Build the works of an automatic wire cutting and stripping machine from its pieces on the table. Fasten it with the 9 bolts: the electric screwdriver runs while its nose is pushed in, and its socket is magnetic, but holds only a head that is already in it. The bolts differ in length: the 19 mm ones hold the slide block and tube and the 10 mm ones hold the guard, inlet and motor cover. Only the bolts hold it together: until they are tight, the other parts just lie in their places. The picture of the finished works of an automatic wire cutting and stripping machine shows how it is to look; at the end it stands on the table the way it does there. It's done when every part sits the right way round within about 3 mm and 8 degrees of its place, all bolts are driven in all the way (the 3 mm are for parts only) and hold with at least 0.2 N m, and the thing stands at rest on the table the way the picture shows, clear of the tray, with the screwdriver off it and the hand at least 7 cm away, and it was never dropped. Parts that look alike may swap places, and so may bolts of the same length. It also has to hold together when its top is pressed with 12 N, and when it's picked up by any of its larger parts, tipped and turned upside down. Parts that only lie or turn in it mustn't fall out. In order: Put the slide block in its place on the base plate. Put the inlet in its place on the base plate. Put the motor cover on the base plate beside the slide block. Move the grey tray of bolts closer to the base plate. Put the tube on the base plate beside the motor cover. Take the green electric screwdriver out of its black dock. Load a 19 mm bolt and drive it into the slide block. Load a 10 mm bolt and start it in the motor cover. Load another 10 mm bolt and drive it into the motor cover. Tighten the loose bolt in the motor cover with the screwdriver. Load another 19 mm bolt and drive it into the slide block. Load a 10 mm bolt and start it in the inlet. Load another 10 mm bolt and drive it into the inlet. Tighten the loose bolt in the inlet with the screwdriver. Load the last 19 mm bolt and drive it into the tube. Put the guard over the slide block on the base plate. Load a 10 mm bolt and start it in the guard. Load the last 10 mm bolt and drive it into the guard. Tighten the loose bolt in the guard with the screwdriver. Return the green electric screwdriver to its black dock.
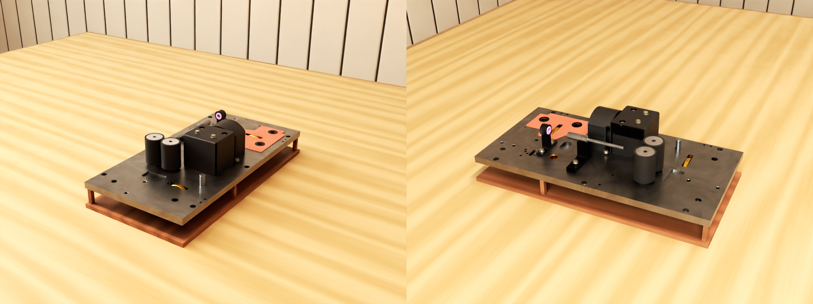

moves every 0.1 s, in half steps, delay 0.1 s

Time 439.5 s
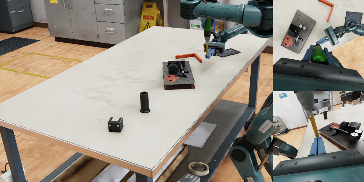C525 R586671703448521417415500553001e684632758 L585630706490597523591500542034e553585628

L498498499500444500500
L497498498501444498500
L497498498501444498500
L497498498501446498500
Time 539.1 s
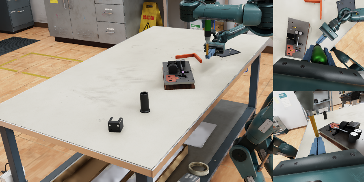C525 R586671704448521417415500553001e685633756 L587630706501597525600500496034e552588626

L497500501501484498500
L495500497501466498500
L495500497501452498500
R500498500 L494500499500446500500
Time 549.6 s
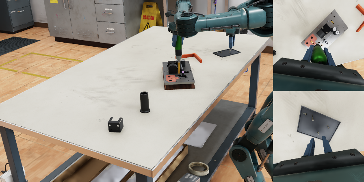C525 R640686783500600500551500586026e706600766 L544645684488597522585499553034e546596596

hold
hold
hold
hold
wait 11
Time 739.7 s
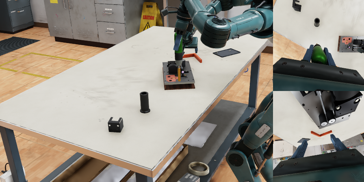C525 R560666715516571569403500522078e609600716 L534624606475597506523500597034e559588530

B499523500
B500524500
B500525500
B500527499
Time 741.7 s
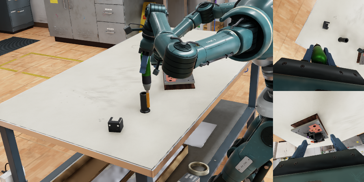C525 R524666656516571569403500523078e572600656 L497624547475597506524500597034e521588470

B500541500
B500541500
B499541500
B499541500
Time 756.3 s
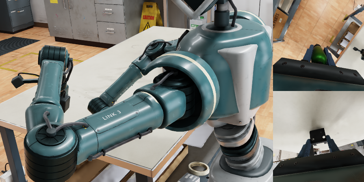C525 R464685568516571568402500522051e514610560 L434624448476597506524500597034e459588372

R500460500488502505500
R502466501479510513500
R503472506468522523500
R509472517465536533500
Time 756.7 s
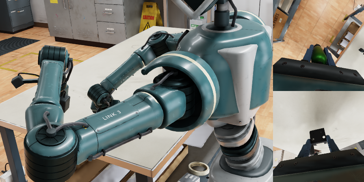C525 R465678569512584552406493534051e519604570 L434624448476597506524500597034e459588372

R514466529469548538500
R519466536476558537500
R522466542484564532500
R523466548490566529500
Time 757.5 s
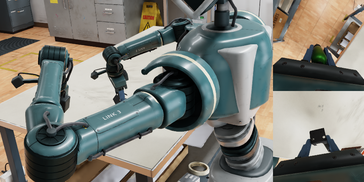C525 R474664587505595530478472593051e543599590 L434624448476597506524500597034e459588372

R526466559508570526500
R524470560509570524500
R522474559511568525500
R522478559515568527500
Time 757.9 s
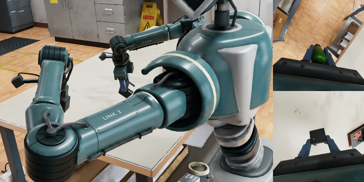C525 R480657600504594534533466588051e551597594 L434624448476597506524500597034e459588372

R524480560516566528500
R525482561518566529500
R526480559522564531500
R525478558522562533500
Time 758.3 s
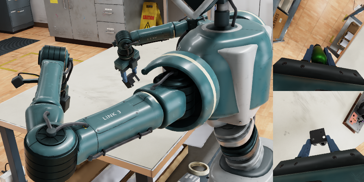C525 R486653614503588547581471550051e557597596 L434624448476597506524500597034e459588372

R524480555524560534500
R521484551528558536500
R519488548529552537500
R516492541529542535500
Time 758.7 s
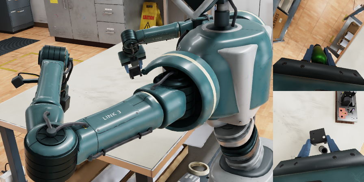C525 R490650624502579561598488512051e563599597 L434624448476597506524500597034e459588372

R510500531525530526500
R505504519517516514500
R502502508509506508500
hold
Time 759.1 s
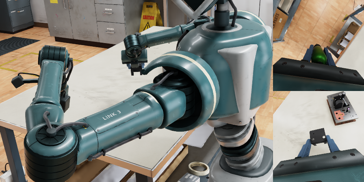C525 R491650629502571570600501497051e564601597 L434624448476597506524500597034e459588372

hold
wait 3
B500499500
B500496500
B500492500
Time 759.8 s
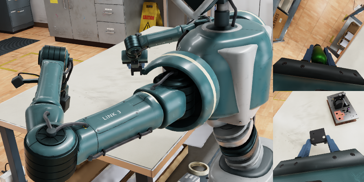C525 R491650629502571571600501497051e564601597 L434624448476597506524500597034e460588373

B500488500
B500484500
B500481500
B500479500
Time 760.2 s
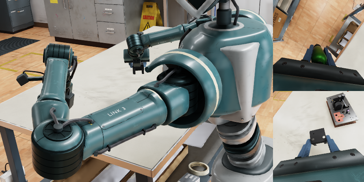C525 R494650634502571571600501497051e568601603 L437624453476597506524500597034e463588378

B500476501
B500473501
B500470500
B500468500
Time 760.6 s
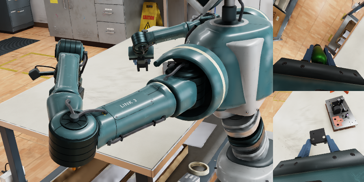C525 R500650643501571571600501497051e574601613 L443624462476597506524500597034e470588388

B500466501
B500465501
B500463500
B501462500
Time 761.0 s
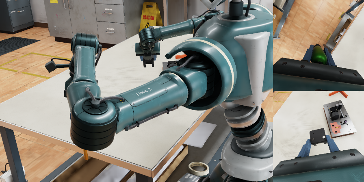C525 R509650657501571571600501497051e582601626 L452624477476597506524500597034e478588401

B501462500
B500462501
B500461501
B500462500
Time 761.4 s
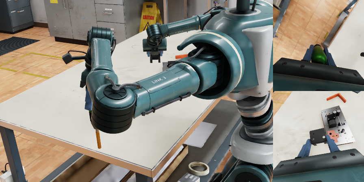C525 R518650672501571571600501497051e591601640 L461624491476597506524500597034e487588415

B500463500
B500463501
B500464501
B500467500
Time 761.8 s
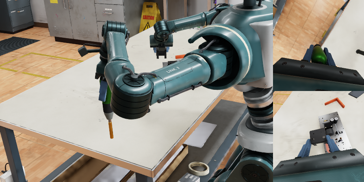C525 R525650684501571571600501498051e599601654 L469624503476597506523500597034e496588428

B500469500
B500471500
B500474500
B500476500
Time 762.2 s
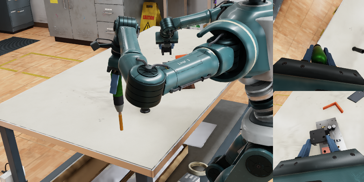C525 R533650696501571570600501497051e606601664 L477624515475597506524500597034e503588439

B500479501
B500482501
B500486500
B500489500
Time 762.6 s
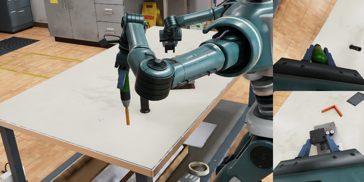C525 R537650703501571570600501498051e610601671 L481624522475597506523500597034e507588446

B500493500
hold
hold
hold
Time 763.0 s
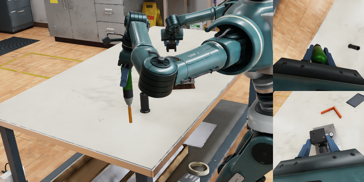C525 R538650704501571571600501498051e611601673 L482624523475597506523500597034e508588447

hold
hold
hold
hold
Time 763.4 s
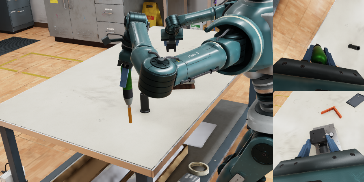C525 R538650704501571571600501498051e611601673 L482624523476597506523500597034e508588447

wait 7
R500510500
R500526500
R501544498
R503554499
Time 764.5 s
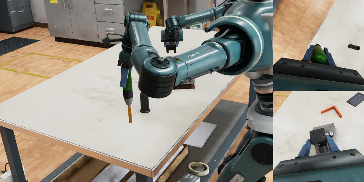C525 R538655704501571570600501497051e611603672 L482624523476597506523500597034e508588447

R503550499
R500538500
R500522500
R500508500
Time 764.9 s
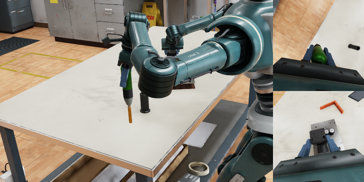C525 R538664704501571571600501498051e610607671 L482624523475597506523500597034e508588447

hold
hold
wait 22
R502500501
R505508503501500498500
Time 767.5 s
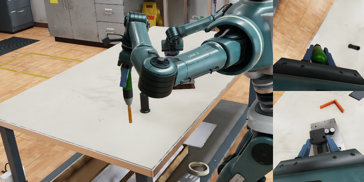C525 R538664704501571571600501498051e610607671 L482624523476597506523500597034e508588447

R507518504
R503524502
R502522501
R501516498
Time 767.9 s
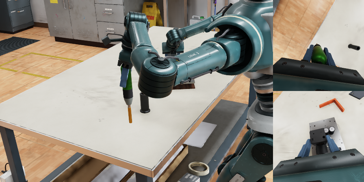C525 R539669705502571571600500498051e610608671 L482624523476597506523500597034e508588447

R500512496
R498514496
R497516501
R497516501
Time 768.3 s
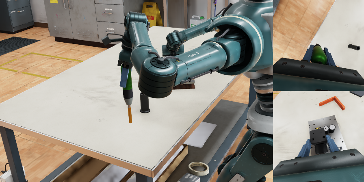C525 R539672704502571571600500498051e609610670 L482624523476597506523500597034e508588447

R500516500
R502518501
R500518500
R498514499
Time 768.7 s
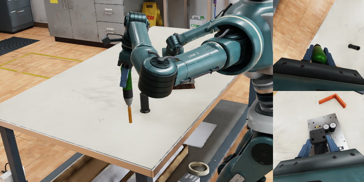C525 R539676704502571571600500498051e608612670 L482624523475597506523500597034e508588447

R498510499
R499510497
R501510498
R500506500500500500500
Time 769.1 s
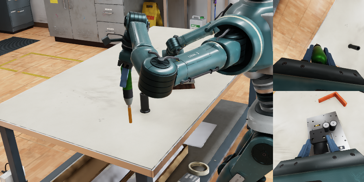C525 R539678704502571571600500498051e608613669 L482624523475597506523500597034e508588447

hold
hold
hold
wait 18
R500500500500500500514
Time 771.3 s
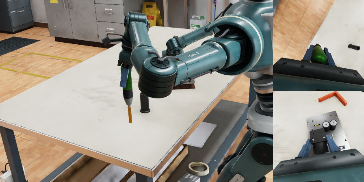C525 R539678704502571571600500497051e607613669 L482624523475597506523500597034e508588447

R498500499500500500510
hold
hold
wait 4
R503494495
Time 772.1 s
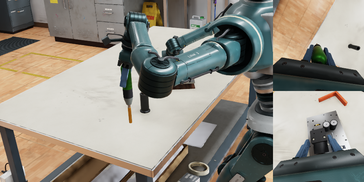C525 R538678704502571571600500497061e607613669 L482624523476597506523500597034e508588447

R503482483
R501466470
R499450458
R498446455e499476506
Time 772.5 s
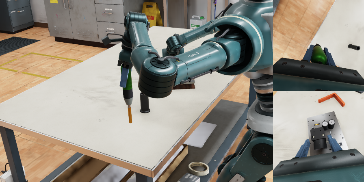C525 R539672698502571571600500498061e608611670 L482624523476597506523500597034e508588447

R500456463
R500472477
hold
hold
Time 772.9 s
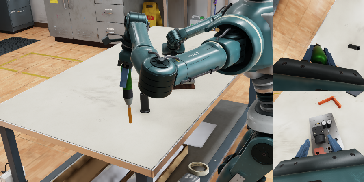C525 R538665692502571571600500497061e608608671 L482624523476597506523500597034e508587447

R500500500
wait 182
R505498496497500501500 L502496504501496498500
R519494483490500501500 L507492516504486498500
R535494467481500501500 L511486529506470494500
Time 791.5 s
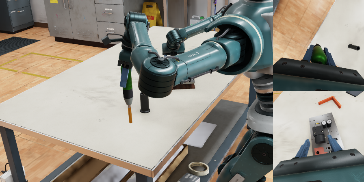C525 R539665692502572570600500497061e610607671 L482624524476597506521499598034e507587449

R554502450465500501500 L515482538509452489500
R566508437449500501500 L516484544512436486500
R574512427439500502500 L516486544512430486500
R578512420436502503500 L517488542511428485500
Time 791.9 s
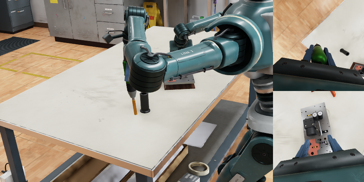C525 R551665680501589546600500498061e625605673 L486621532482598505481492598034e500586458

R578510420441502503500 L516490541511426485500
R571510428448500502500 L516492541508424486500e478490543
R559508446462500501500e561478494 L517494542505424487500
R542504467477500500500 L516494544505426487500
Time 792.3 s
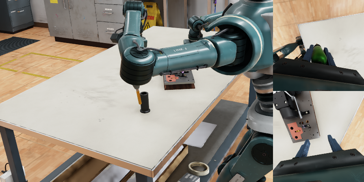C525 R569667663499600505600501497061e642601672 L489619542492600503426492567034e494585468

R521500484 L515496543505426487500
L513496542503424486500
R500502500498500499500 L514496540501424487500
L517494539498424487500
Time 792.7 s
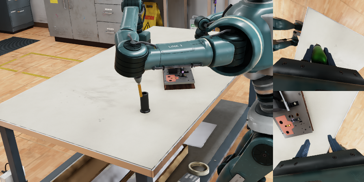C525 R571667661499600500600501497061e645600672 L492619551501600502401500517034e491584478

L515494538496424486500
L513496537495426488500e493488537
L516500537493426489500
L516502537493424489500
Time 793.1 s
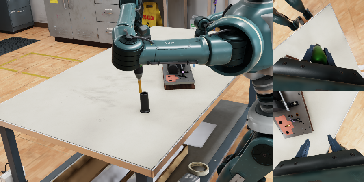C525 R571667661499600500600501497061e645600672 L496619560509600500408509461034e489582487

L516502537491424488500
L516500537490426490500
L514500536488426489500
L513502533485426489500
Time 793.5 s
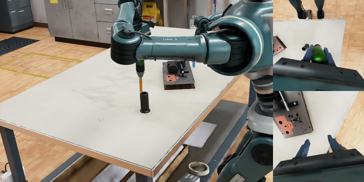C525 R571668661499600500600501497061e645600672 L499619568518598500445510417034e488581495

L511504529484428491500
L508506526486436492500
L507512520488452493500e500496516
L506516513491468495500
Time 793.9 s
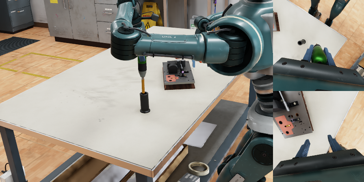C525 R571668661499600500600501497061e645600672 L501621573524597499485503401034e488580500

L505508507
L502500501500496500500
hold
hold
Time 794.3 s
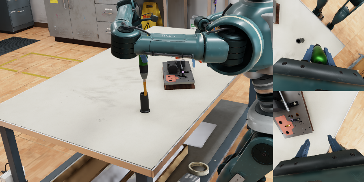C525 R571668661499600500600501497061e645600672 L502623574526597499496500400034e488581500

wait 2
L500498500
B500497500
B500494500
R502500501 B500491500
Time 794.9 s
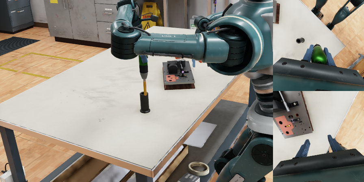C525 R572668662499600500600501497061e645600673 L503623575526597499495500400034e488581501

B500489500
B500486500
B500484501
B500481501
